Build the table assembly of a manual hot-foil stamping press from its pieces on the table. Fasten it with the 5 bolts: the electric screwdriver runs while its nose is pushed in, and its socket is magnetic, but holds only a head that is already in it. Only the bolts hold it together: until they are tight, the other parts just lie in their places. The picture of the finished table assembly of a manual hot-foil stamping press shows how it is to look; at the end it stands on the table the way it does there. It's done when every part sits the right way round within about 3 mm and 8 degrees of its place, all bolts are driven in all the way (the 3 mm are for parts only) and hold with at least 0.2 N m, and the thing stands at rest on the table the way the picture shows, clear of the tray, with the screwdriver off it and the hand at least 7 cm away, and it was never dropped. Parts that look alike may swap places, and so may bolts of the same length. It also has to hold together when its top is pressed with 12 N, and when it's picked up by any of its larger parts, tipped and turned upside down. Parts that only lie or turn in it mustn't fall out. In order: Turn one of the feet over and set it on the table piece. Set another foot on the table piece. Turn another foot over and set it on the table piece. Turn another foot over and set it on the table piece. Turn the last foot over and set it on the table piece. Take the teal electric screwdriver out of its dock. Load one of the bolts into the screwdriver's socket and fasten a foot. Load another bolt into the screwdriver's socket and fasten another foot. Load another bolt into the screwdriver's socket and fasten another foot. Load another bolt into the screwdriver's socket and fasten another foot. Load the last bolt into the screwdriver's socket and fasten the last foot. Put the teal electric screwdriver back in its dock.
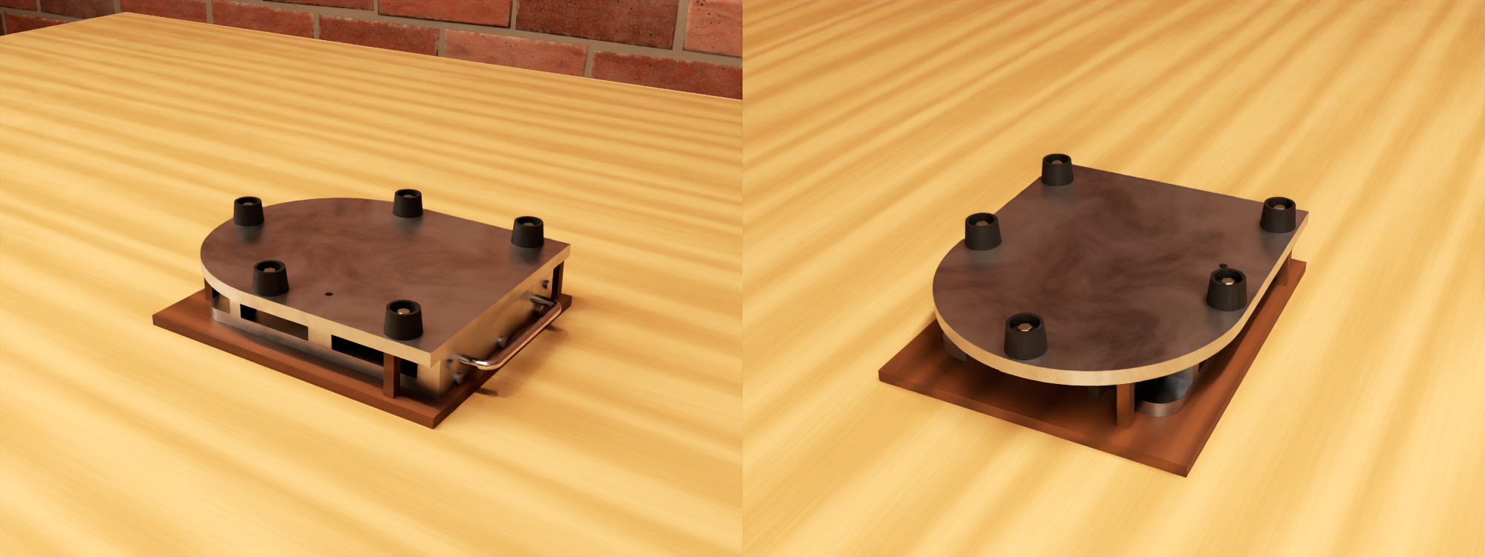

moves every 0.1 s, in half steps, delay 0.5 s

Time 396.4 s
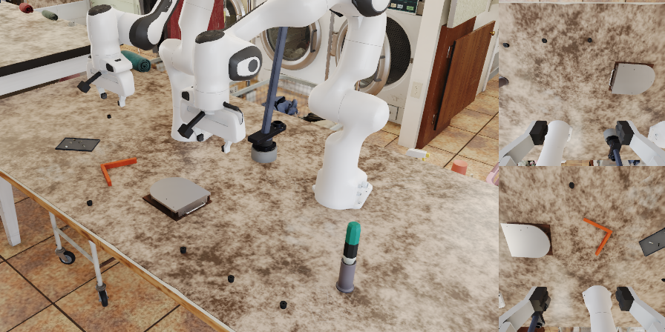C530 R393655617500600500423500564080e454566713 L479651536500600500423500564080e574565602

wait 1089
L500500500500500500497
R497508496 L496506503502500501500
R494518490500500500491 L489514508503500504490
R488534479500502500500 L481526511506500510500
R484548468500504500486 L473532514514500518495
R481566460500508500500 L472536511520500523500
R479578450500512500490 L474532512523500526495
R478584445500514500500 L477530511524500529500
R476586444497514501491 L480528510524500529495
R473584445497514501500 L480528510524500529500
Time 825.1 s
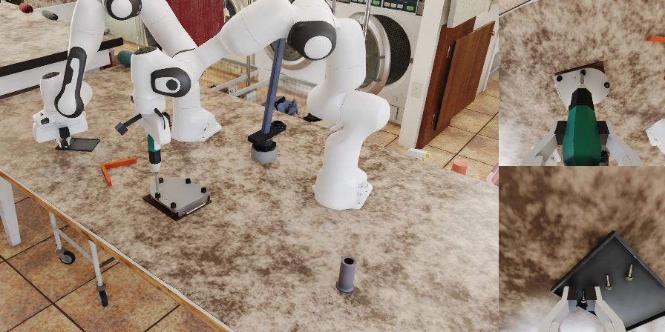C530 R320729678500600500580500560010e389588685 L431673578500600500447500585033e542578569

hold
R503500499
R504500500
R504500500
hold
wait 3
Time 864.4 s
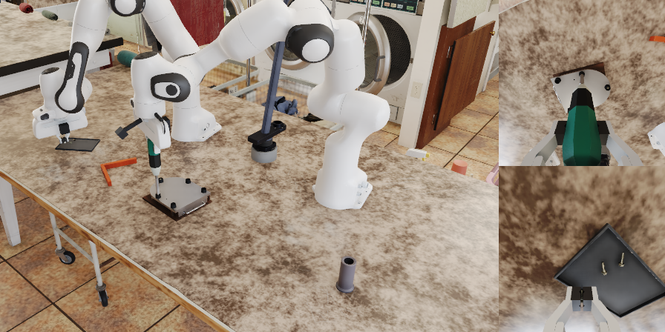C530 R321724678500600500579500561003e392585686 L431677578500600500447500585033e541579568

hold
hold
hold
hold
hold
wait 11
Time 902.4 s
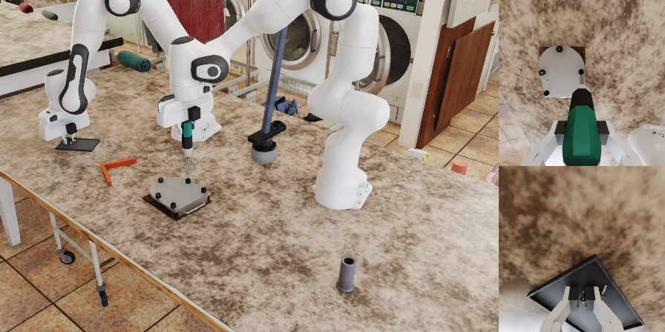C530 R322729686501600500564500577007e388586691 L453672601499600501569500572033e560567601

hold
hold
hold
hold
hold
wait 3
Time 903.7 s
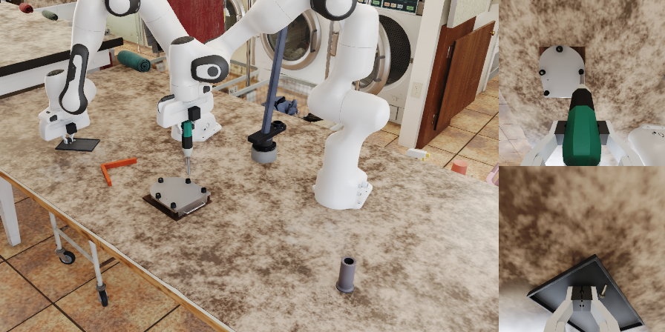C530 R322729686501600500564500577002e388586691 L453672601499600501569500572033e560567601

hold
hold
hold
hold
hold
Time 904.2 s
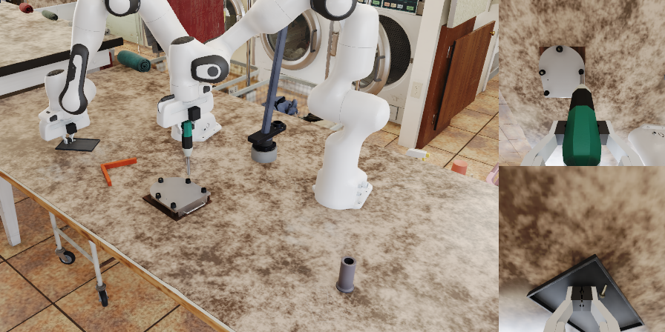C530 R322729686501600500564500577002e388586691 L453672601499600501569500572033e560567601

R500502500
R501504498
hold
R500506500
hold
R502504501
R503502499
R502496501
R500488500
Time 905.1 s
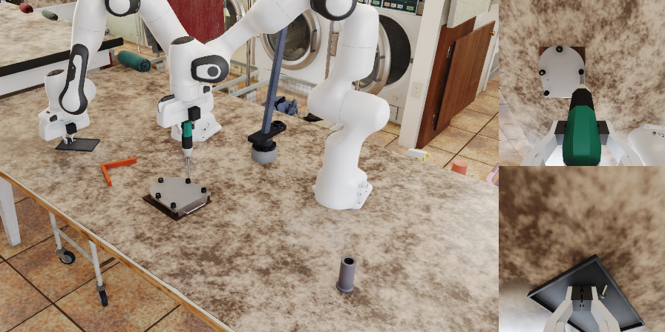C530 R322729686500600500564500577002e387587691 L453672601499600501569500572033e560567601

R500482500
R501482498
R501484498
R501488498
hold
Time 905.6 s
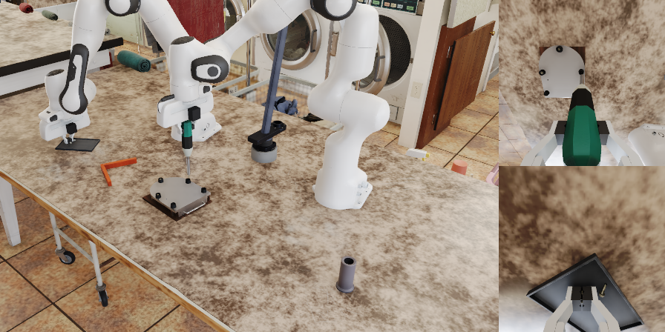C530 R322728686500600500564500577002e388586691 L453672601499600501569500572033e560567601

R500498500
hold
hold
hold
hold
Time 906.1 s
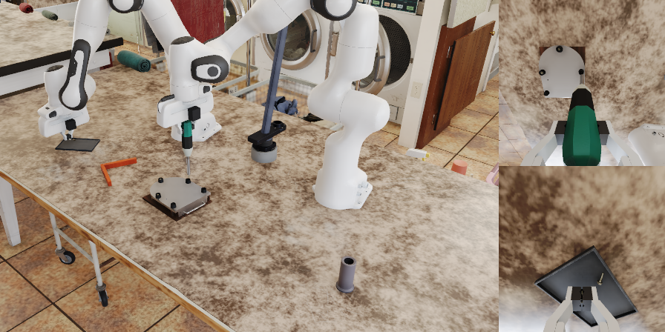C530 R322725686500600500564500577002e391584692 L453672601499600501569500572033e560567601

hold
hold
hold
hold
hold
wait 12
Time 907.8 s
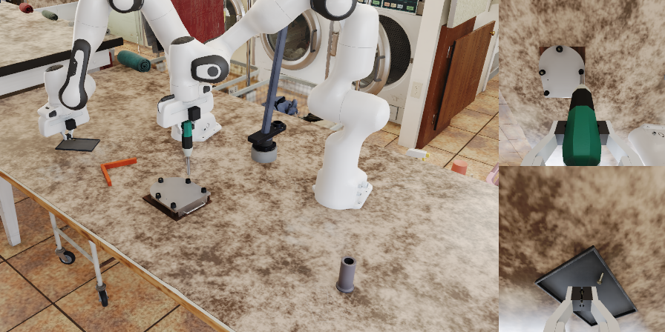C530 R322725686501600500564500577002e391584692 L453672601499600501569500572033e560567601

hold
hold
hold
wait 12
L498500499
L494504499
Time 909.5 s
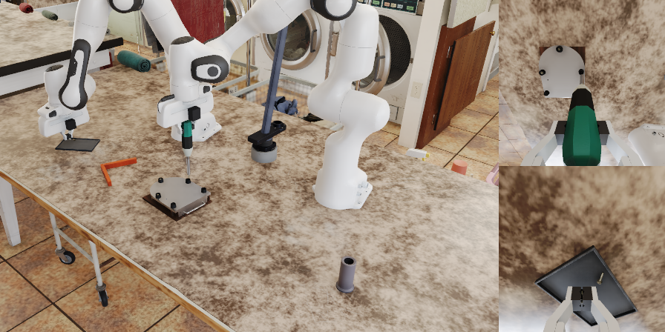C530 R322725686501600500564500577002e391584692 L453672601499600501569500572033e560567601

L491508500
L495510502
L497508501
L498504499
L500502500
L500502500
L499502502
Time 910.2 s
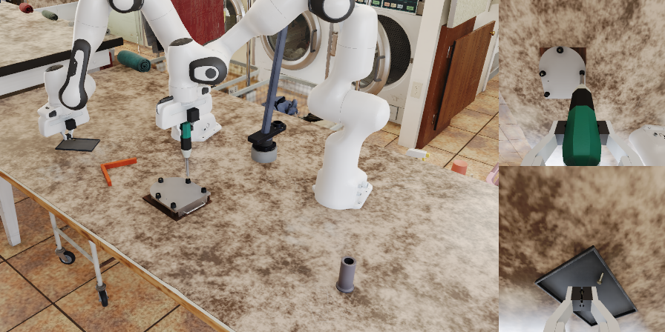C530 R322725686501600500564500577002e391584692 L452674601499600501569500572033e558568598

hold
L500502500
hold
hold
hold
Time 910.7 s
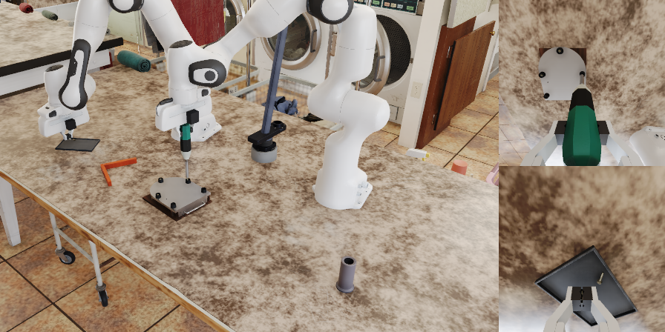C530 R322725686501600500564500577002e391584692 L452675601499600501569500572033e557568596

hold
hold
hold
hold
hold
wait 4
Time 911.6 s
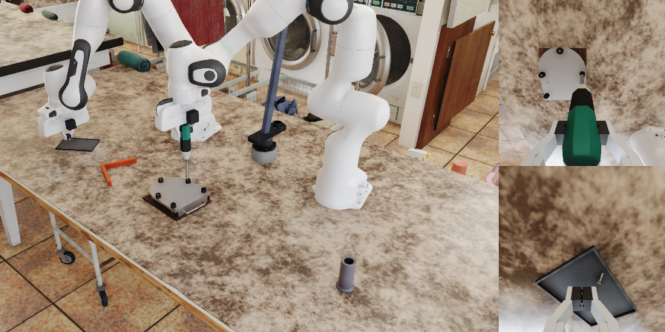C530 R322725686501600500564500577002e391584692 L452675601499600501569500572033e557568596

hold
L500502500
hold
hold
hold
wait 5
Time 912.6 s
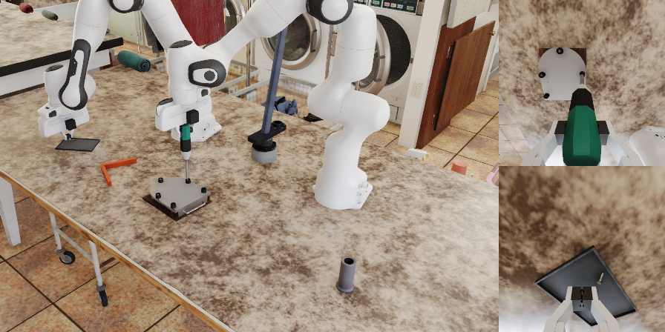C530 R322725686501600500564500577002e391584692 L452675601499600501569500572033e557568596

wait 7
L500500500
L500496500
hold
L502496501
L501498503
L499500502
hold
